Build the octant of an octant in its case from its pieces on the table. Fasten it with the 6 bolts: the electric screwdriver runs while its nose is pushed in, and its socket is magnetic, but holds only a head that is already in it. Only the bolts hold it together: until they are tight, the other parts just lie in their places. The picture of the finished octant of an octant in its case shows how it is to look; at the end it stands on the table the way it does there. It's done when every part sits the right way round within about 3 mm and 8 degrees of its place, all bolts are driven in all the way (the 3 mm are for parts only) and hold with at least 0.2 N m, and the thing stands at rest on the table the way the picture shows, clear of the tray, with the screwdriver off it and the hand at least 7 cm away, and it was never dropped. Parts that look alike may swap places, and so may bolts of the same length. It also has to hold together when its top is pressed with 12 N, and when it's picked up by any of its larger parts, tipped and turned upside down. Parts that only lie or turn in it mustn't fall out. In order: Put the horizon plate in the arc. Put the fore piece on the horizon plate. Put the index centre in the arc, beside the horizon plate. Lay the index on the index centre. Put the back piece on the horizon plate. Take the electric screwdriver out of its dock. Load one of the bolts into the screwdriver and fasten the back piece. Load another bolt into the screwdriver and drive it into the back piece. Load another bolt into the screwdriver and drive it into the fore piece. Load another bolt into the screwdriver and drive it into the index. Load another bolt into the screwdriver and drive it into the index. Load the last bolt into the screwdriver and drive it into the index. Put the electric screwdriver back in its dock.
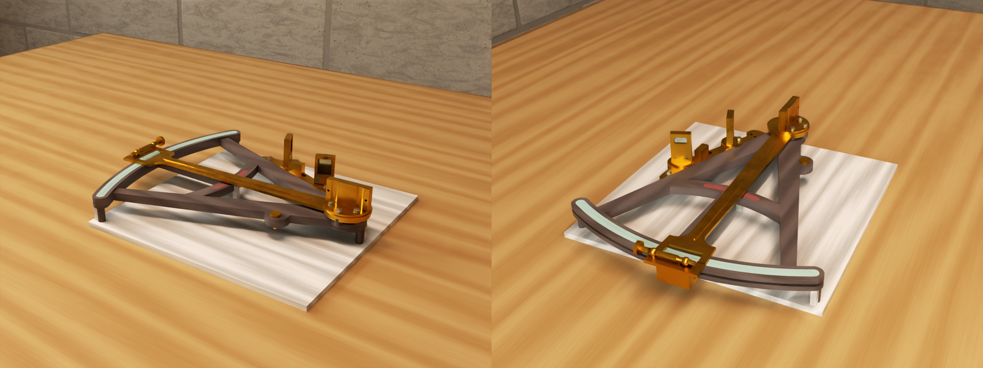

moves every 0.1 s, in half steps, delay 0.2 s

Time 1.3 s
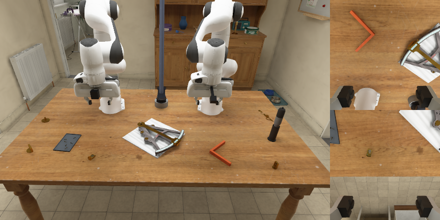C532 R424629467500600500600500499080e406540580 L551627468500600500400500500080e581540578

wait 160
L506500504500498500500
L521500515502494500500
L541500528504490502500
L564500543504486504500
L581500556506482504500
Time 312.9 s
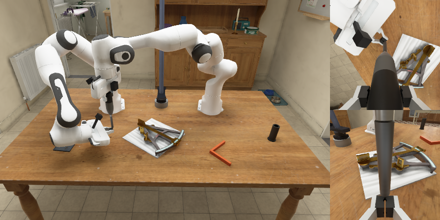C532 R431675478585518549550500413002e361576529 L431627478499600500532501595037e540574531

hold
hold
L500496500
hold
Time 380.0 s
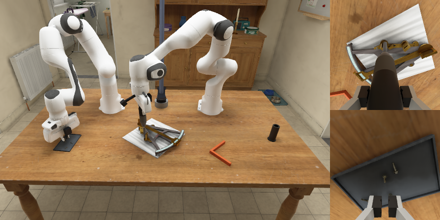C532 R360697485500600500551500586008e363557554 L471652488503600499458503591037e563552543

hold
hold
L502508500
hold
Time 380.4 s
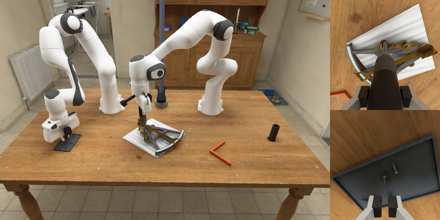C532 R360697485500600500551500586008e363557554 L471652488504600499458503591037e563552543

L502510500
hold
hold
hold
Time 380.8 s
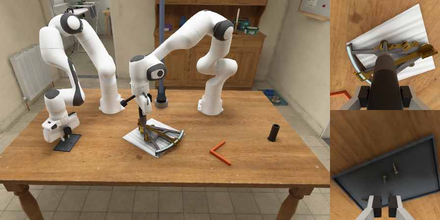C532 R360697485500600500551500586008e363557554 L471652488504600499458503591037e563552543

hold
hold
hold
L500508500
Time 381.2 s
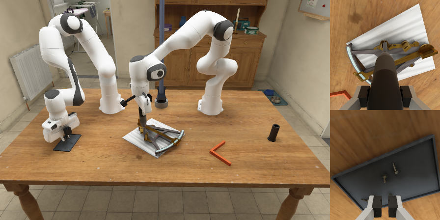C532 R360697485500600500551500586008e363557554 L471653488504600499458503591037e563552543

L502510500
hold
L502508500
hold
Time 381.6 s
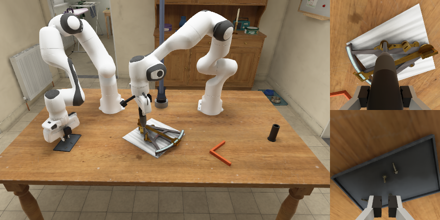C532 R360697485500600500551500586008e363557554 L471653488504600499458503591037e563552543

L502510500
hold
hold
hold
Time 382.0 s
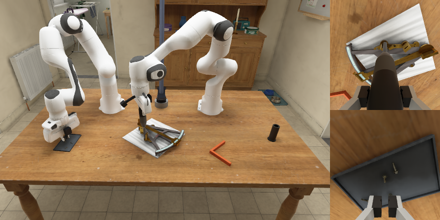C532 R360697485500600500551500586008e363557554 L471653488504600499458503591037e563552543

hold
hold
L502510500
hold
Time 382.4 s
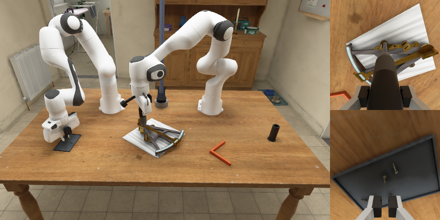C532 R360697485500600500551500586008e363557554 L471653488504600499458503591037e563552543

hold
hold
R498508500
R496522502500496500500
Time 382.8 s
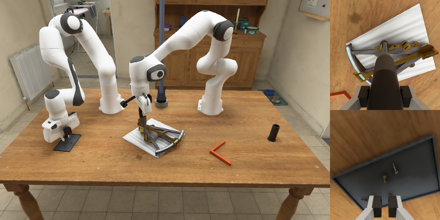C532 R360697485500600500551500586008e363557554 L471653488504600499458503591037e563552543

R498530504 L502510500
R500526504
R500516500498498500500
R500510498
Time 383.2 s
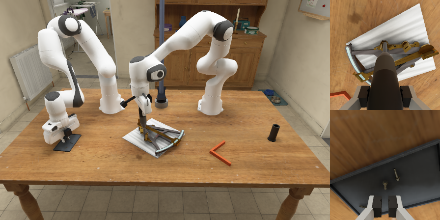C532 R359701486500600501549500587008e361559552 L471653488504600499458503591037e563552543

R500508500500500500500
R500508500
hold
hold
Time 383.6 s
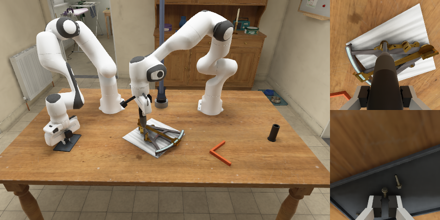C532 R359704486500600500548500587008e359561550 L471653488504600499458503591037e563552543

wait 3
L502512500
R500500502500500500492
hold
R500500500 L502510502
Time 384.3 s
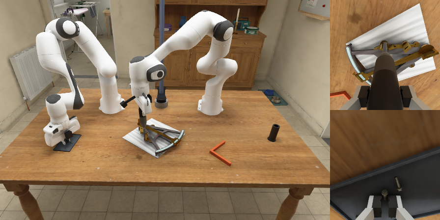C532 R359705486500600500549500587008e359562549 L471653488504600499458503591037e563552542

hold
hold
L502510500
hold
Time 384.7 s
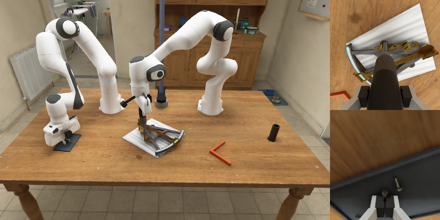C532 R359705486500600500549500587002e359562549 L471653488504600499458503591037e563552543

hold
hold
hold
hold
hold
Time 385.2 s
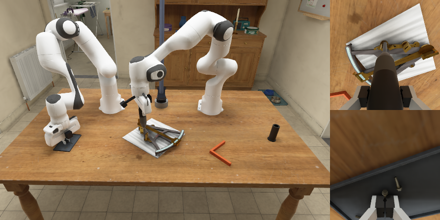C532 R359705486500600500549500587002e359562549 L471653488504600499458503591037e563552543

hold
hold
hold
hold
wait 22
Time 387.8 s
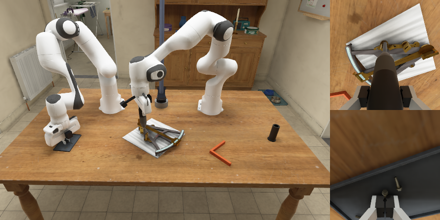C532 R359705486500600500549500587002e359562549 L471653488504600499458503591037e563552543

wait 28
R500492500
R500472500
R506452498506506500500
R522442499516516501500
R542446498528528499500
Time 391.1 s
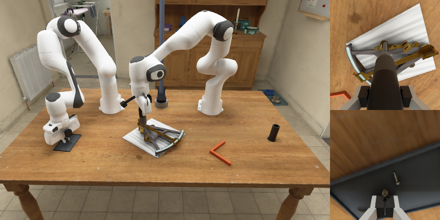C532 R359701486500600500549500587002e360560551 L471653488504600499458503591037e563552543

R554464497536536500500
R562480497542540500500
R564486497544542500500
R564484495542542500500
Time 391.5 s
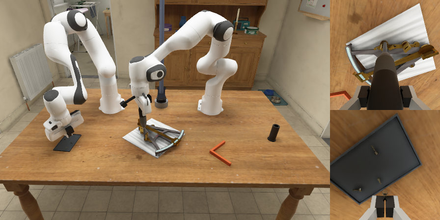C532 R368692485502598521567483572002e369553553 L471653488504600499458503591037e563552542

R566484495542542500500
R566484493544542500500e484532457
R564484493544542500500
R564484495542542500500
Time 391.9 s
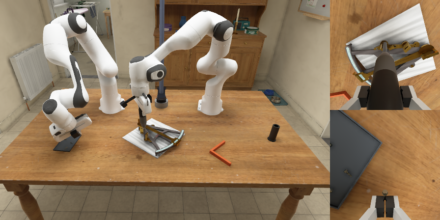C532 R382688484513588547585466540002e370556545 L471653488504600499458503591037e563552543

R564484495542542500500
R562486497544544498500 L502508500
R560486495544544498500 L502500500
R560486495542542498500 L502490500
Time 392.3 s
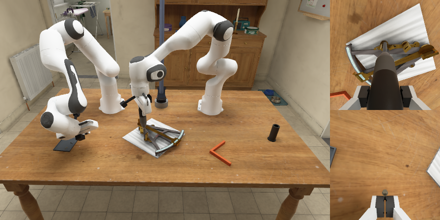C532 R396684483530571564592460500002e368563537 L471653488504600499458503591037e563552543

R562486493542542498500e483536473 L500484500
R565486491542544500500 L498472500
R565486489542544500500 L492442500
R565484489540542498500 L480422497500494500500
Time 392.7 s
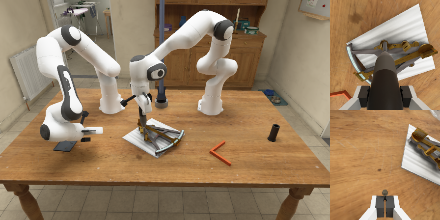C532 R409681482552550570585466460002e365571531 L471652488503600499458502591037e563552544

R563484491540544498500 L458418492500484500500
R561484491540544498500 L439424483500474500500
R554486493538540500500 L421434478500466502500
R544490494530532499500e490504504 L413442476500462504500
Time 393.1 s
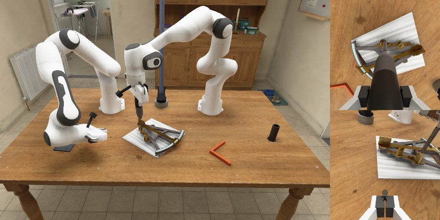C532 R422677480573530562568483428002e364575528 L465636487504600499451503587037e563550546

R530494495520524499500 L409446476500460504500
R516498497512514499500 L409448476500462504500
R506500498506506500500 L409452476498462504500
L419468478498466502500
